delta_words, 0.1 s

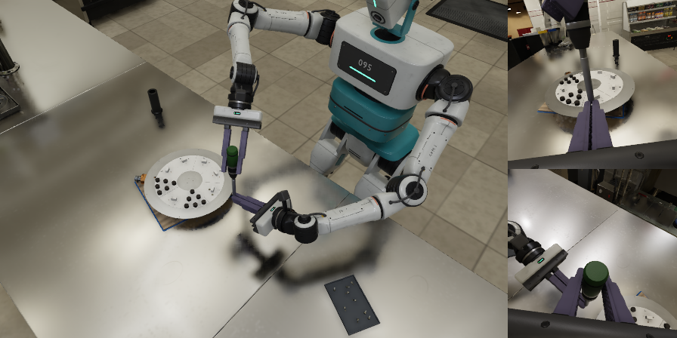R -50 764 658, -12 70 -70, -99 0 17, 30. L -38 913 665, -72 33 61, 65 0 76, 1. Base. Camera 1025, 1 76 65, 100 -1 0

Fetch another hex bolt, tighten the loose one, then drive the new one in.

R right 2 up 1 ccw 6 close 30 L right 0 close 1 B500500500
